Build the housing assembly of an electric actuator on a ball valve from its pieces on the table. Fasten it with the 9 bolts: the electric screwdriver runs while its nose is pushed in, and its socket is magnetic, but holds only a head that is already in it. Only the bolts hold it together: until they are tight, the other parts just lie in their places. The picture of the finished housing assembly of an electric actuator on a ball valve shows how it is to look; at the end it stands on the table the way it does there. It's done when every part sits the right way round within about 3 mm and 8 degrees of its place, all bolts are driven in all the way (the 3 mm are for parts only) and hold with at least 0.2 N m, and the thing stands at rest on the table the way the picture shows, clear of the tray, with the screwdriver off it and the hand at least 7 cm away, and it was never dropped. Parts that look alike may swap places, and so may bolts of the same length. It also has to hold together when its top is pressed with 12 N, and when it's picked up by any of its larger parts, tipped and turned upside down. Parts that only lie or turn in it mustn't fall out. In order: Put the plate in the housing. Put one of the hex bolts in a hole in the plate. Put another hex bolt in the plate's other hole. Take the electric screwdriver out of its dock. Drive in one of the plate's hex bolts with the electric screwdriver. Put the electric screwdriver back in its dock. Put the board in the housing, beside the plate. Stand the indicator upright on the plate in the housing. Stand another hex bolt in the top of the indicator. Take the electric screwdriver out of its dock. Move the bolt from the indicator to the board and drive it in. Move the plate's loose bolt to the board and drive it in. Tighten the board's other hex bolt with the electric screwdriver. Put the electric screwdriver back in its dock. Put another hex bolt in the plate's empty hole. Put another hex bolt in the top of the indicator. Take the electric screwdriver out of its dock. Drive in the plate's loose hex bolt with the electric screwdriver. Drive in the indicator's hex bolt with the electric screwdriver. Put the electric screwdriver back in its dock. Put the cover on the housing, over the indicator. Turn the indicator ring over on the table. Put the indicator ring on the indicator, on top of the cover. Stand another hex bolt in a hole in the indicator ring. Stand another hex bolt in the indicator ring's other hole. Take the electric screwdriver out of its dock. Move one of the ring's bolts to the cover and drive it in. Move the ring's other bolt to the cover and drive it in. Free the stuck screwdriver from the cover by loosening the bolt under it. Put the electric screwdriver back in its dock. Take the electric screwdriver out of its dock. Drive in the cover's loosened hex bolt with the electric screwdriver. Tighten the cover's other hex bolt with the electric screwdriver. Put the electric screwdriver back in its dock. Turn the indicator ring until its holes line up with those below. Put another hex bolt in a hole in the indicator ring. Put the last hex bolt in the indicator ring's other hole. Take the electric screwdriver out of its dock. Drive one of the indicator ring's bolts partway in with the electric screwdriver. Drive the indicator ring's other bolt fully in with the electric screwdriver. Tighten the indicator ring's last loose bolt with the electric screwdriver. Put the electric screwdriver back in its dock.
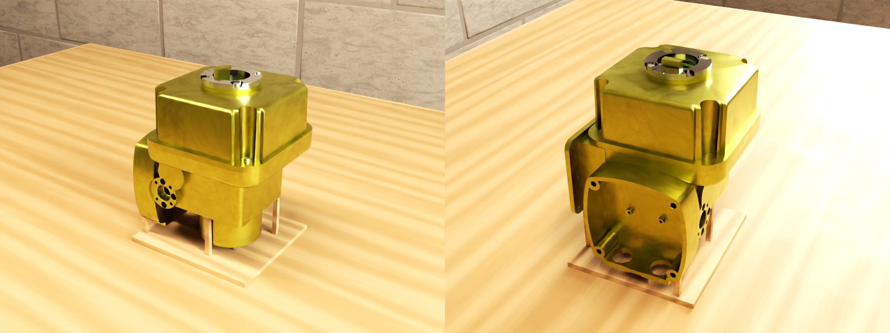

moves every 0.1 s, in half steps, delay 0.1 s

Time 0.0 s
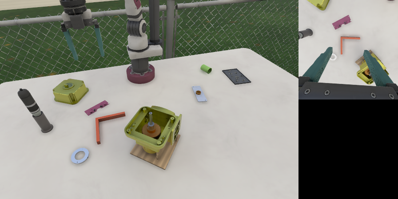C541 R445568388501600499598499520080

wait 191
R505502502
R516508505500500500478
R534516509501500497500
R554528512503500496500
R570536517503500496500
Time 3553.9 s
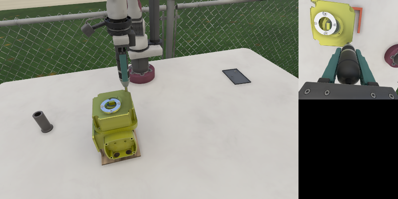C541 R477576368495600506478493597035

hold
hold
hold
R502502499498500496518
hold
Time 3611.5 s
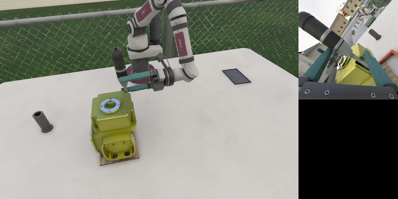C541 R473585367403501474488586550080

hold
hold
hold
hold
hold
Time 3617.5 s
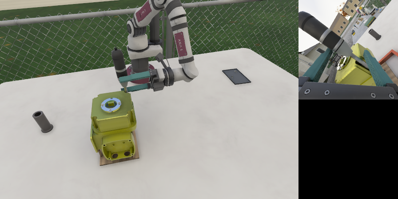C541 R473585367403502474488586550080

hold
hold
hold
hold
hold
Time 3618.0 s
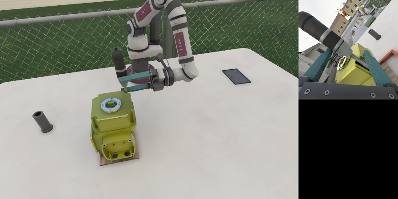C541 R473585367403502474488586550080

hold
hold
hold
hold
hold
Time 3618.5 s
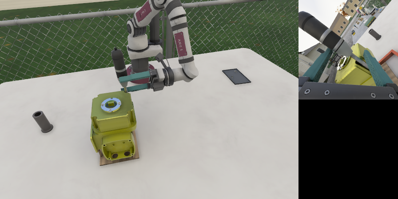C541 R473585367403501474488586550080

hold
hold
hold
hold
hold
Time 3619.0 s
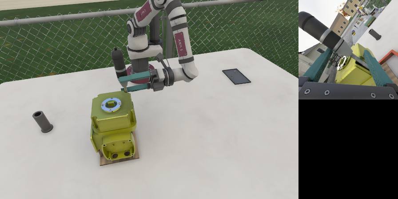C541 R473585367403501474488586550080

hold
hold
hold
hold
hold
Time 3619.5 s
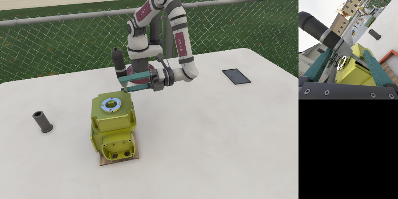C541 R473585367403501475488586550080

hold
hold
hold
hold
hold
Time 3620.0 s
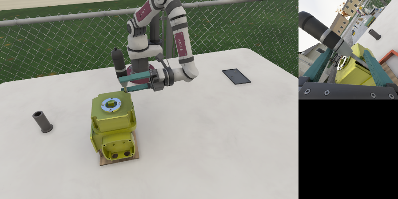C541 R473585367403501475488586550080

hold
hold
hold
hold
hold
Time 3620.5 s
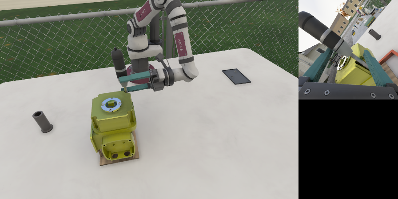C541 R473585367403501474488586550080

hold
hold
hold
hold
hold
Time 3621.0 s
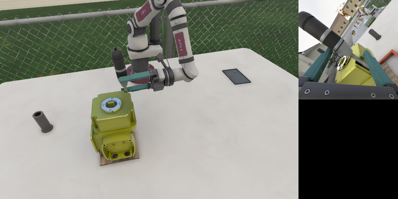C541 R473585367403501475488586550080

hold
hold
hold
hold
hold
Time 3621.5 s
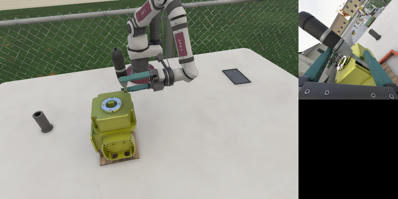C541 R473585367403501475488586550080

hold
hold
hold
hold
hold
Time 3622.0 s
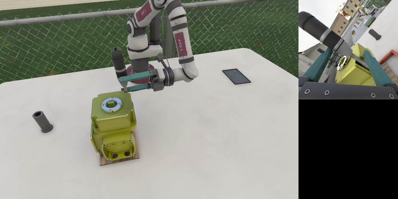C541 R473585367403501474488586550080

hold
hold
hold
hold
hold
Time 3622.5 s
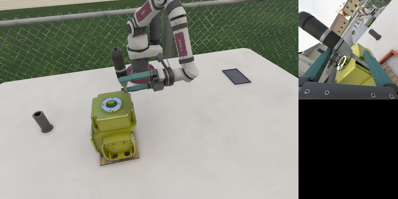C541 R473585367403501474488586550080

hold
hold
hold
hold
hold
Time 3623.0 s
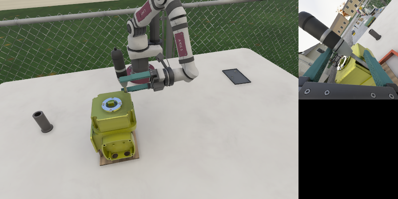C541 R473585367403501474488586550080

hold
hold
hold
hold
hold
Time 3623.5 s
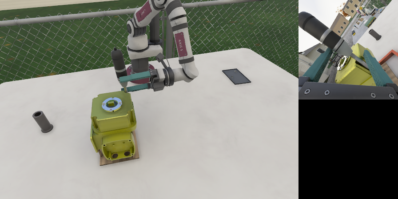C541 R473585367403501474488586550080

hold
hold
hold
hold
R498500501496500500500
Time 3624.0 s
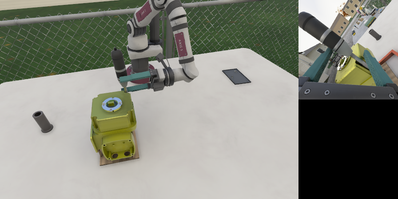C541 R473585367403501474488586550080

R497500499498500501500
R497502499501500502500
R497502499501500502500
R500502500503498501500
R500502500505498502500
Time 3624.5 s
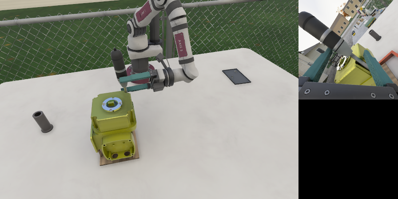C541 R473585367403501475487585552080

R500502500505500502500
R501502502505500502500
R501500502505498502500
R500500500506498503500
R501500497506500503500
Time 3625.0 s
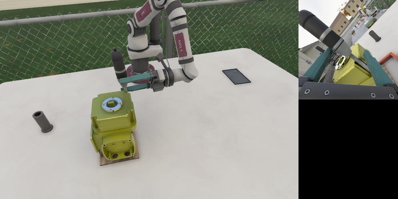C541 R473585367404501473485581556079

R502500499507500501500
R502500499507500501500
hold
hold
hold
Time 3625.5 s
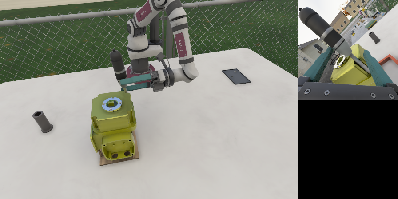C541 R473585366404501473484578560079

hold
hold
hold
hold
hold
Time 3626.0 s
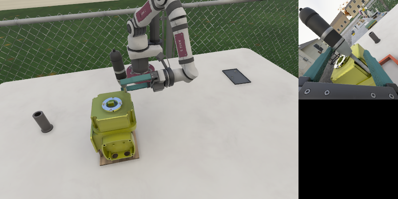C541 R473585366404501473484578560079

hold
hold
hold
hold
hold
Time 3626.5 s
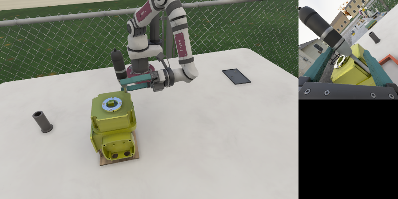C541 R473585366404501473484578560079

R500502500503500501500
R500502500505498502500
R500502500506498503500
R500500500506500503500
R500500500507500501500
